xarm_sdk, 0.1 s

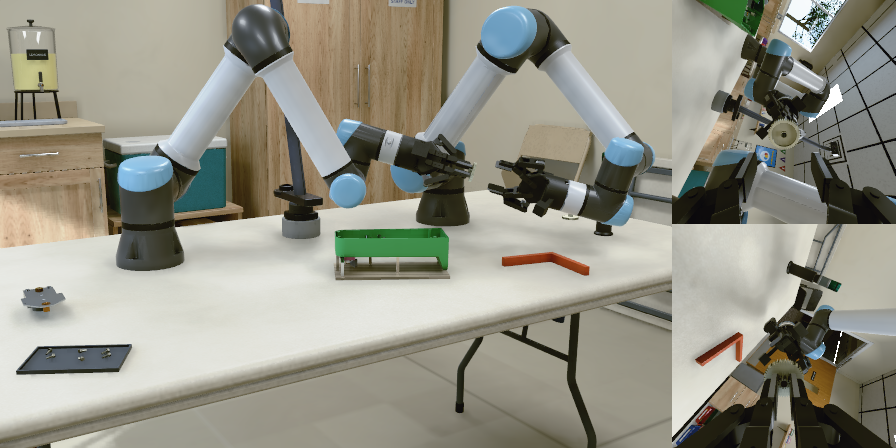R 351 232 199, 61 74 -27, -18 46 87, 12. L 403 309 178, -62 -74 25, 46 -8 88, 58. Camera 1699 -909 452, -84 50 -21, 51 86 0
right.set_servo_cartesian([351.2, 232.1, 199.4, 107.3, 24.8, 147.9])
right.set_gripper_position(118)
left.set_servo_cartesian([403.3, 309.4, 178.3, 74.0, 23.2, -46.5])
left.set_gripper_position(578)

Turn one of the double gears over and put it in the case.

right.set_servo_cartesian([352.4, 233.7, 199.3, 105.9, 25.1, 147.3])
right.set_gripper_position(0)
left.set_servo_cartesian([401.9, 308.0, 178.6, 74.2, 23.3, -46.1])
